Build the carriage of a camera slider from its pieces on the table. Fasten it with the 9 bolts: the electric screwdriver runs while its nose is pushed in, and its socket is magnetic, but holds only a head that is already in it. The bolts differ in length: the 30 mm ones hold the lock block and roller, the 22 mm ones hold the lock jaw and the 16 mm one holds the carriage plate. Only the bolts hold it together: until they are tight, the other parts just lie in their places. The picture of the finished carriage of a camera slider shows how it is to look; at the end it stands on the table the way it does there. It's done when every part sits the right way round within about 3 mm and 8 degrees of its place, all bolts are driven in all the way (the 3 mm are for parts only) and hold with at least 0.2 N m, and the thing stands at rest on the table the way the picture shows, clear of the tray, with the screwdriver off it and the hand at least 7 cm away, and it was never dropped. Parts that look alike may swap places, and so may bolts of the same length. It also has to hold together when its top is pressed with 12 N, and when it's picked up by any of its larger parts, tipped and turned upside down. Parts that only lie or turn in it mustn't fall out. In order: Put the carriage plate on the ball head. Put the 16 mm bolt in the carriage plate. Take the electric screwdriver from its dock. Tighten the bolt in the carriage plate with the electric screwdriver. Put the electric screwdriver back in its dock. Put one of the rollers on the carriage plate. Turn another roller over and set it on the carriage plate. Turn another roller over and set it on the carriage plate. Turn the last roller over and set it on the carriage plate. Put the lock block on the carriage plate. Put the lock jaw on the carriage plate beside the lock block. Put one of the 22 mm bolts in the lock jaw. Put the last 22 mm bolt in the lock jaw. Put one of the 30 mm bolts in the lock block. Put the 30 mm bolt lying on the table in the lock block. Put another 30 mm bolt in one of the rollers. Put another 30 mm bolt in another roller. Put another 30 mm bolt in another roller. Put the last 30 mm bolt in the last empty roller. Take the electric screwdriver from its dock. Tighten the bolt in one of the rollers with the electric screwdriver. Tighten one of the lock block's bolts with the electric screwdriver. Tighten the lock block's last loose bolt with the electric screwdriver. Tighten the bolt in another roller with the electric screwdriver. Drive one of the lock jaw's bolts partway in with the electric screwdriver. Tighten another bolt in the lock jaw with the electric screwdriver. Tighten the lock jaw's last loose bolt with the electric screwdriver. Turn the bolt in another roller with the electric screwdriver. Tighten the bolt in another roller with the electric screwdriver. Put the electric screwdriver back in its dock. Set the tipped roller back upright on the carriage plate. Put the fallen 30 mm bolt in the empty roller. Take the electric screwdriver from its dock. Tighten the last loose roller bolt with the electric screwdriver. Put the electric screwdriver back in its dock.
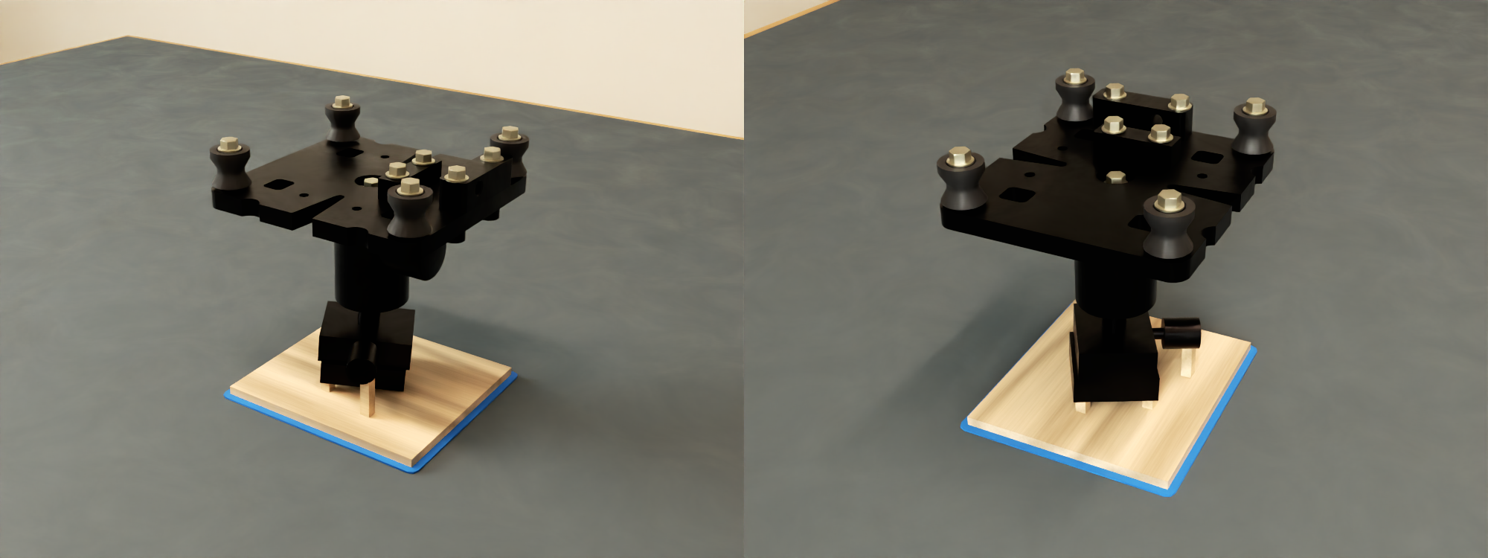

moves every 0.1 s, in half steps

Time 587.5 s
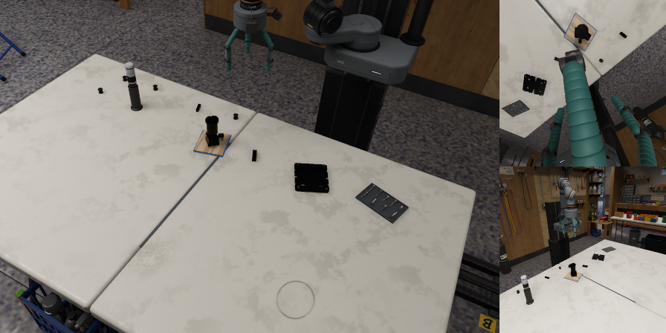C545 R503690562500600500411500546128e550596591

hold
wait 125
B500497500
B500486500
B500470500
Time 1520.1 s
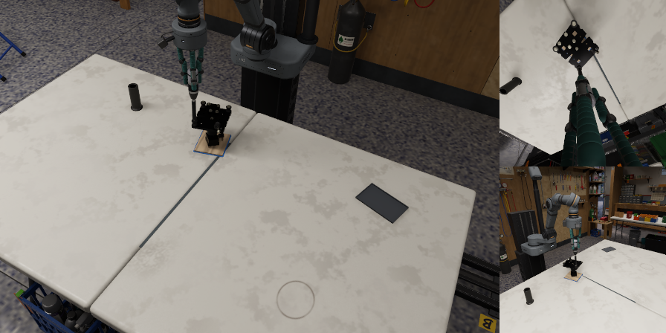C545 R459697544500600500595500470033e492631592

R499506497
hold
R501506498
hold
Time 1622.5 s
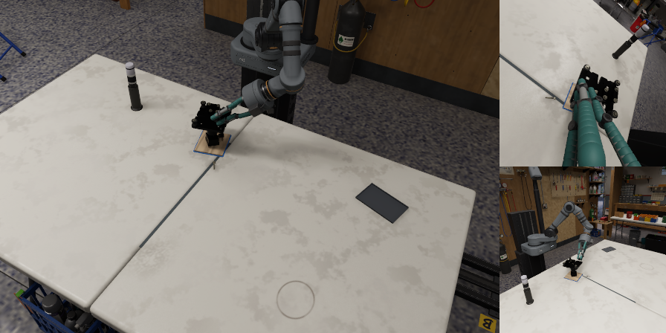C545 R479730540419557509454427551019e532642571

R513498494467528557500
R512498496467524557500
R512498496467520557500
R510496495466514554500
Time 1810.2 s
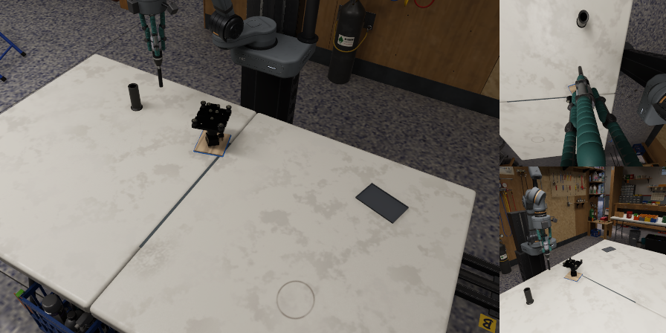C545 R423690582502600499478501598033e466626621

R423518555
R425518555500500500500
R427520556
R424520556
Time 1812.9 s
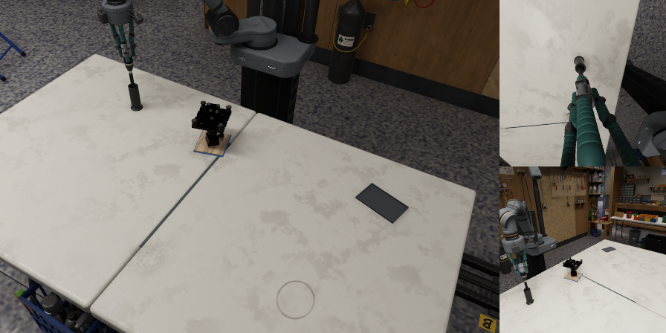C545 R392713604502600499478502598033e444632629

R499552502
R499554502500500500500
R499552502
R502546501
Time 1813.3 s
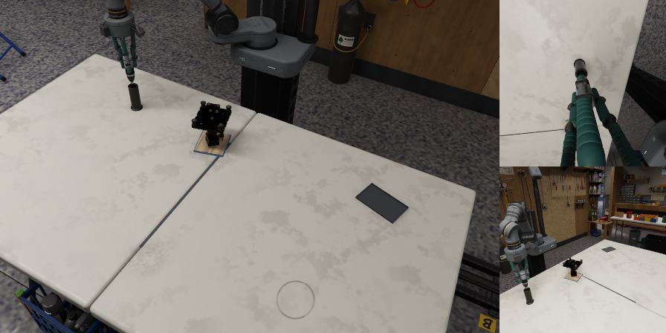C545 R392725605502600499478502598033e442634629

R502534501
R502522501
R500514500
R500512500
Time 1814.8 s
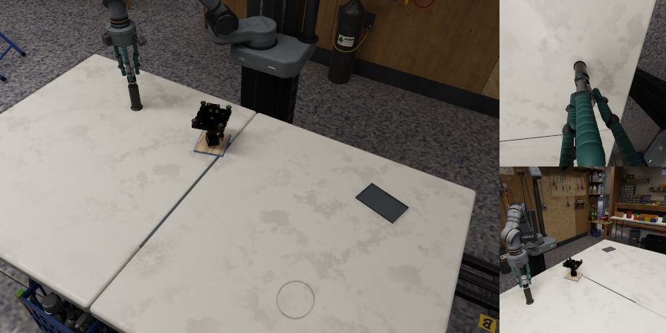C545 R392732605502600499478501598048e440635627

hold
hold
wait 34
R500498500
R499484502
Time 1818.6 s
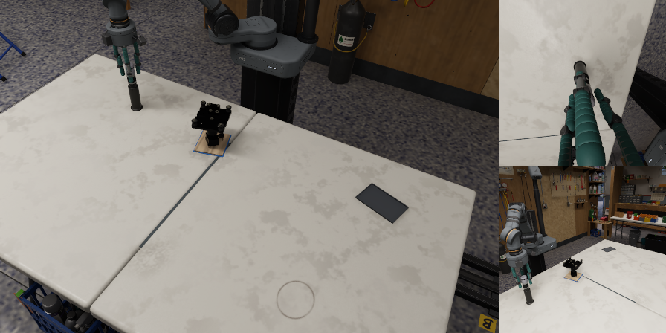C545 R392731605503600499478501598052e440635628

R499466502
R498450503
R499440502
R497438501
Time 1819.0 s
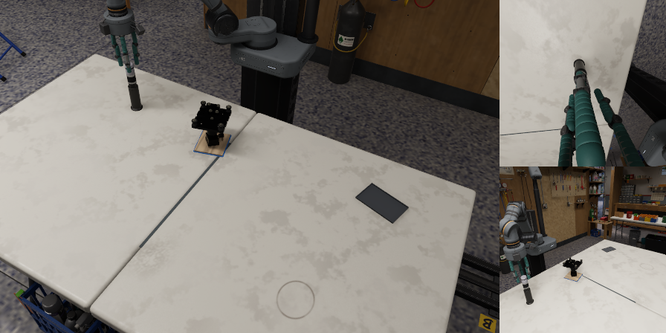C545 R392720605502600499478502598052e442633629

R498442499
R500456500
R500468500
R499482497
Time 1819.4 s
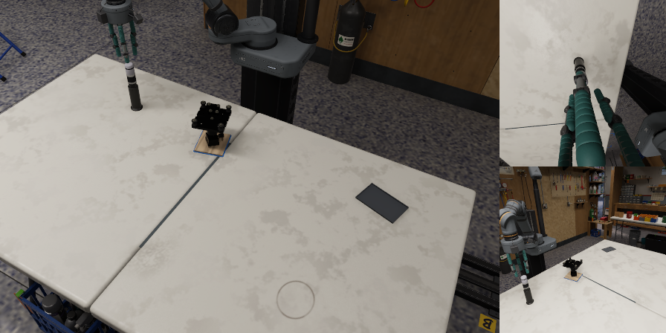C545 R392711605502600499478502598052e444632630

hold
hold
hold
hold
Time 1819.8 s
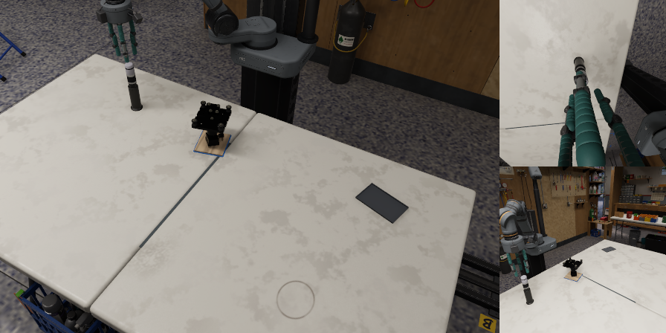C545 R392711605502600499478501598052e443633629

hold
hold
hold
hold
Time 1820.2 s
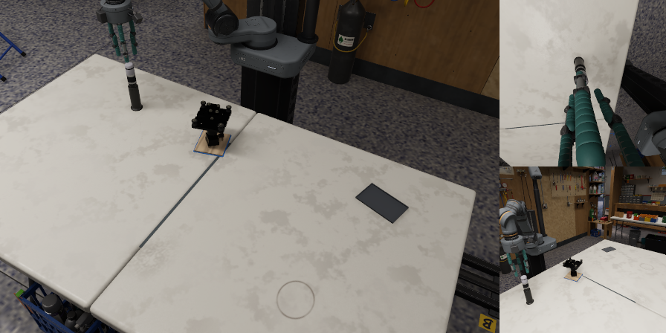C545 R392711605502600499478501598052e443633629

hold
hold
hold
hold
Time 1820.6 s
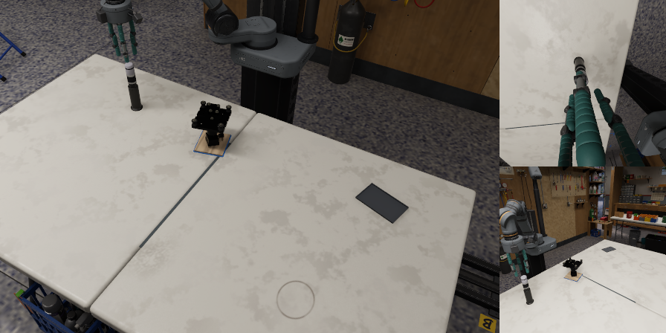C545 R392711605502600499478501598052e443633629

done
